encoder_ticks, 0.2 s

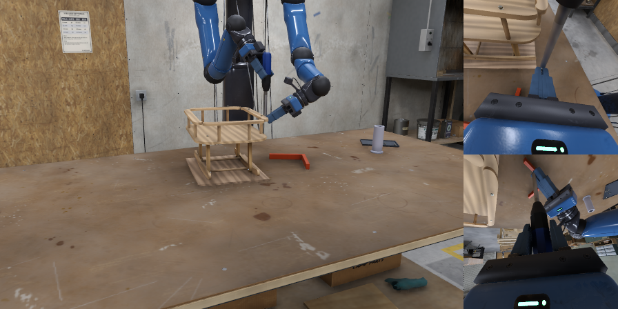R joints -7 17 117 20 -99 -24, 582 -83 307, 48 39 -78, -64 77 0, 36. L joints -10 36 44 58 -85 82, 586 -68 142, -16 -82 -55, -98 19 1, 2. Torso joints 724. Base. Camera 1982 -561 406, -94 23 -26, 24 97 0
1974,2239,3374,2275,922,1778,36,1930,2455,2553,2703,1083,2979,2,724,0,0,2048

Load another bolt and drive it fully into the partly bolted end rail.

1975,2238,3376,2278,921,1779,0,1930,2453,2559,2703,1081,2981,16,724,0,0,2048
